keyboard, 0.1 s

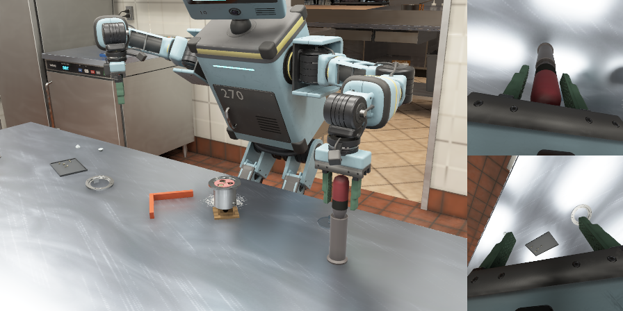R -391 369 1627, 0 100 1, 21 0 -98, 108. L 225 478 997, 0 100 0, -80 0 60, 54. Base. Camera 630, -1 34 94, 100 3 0

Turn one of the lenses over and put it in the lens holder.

L> r5
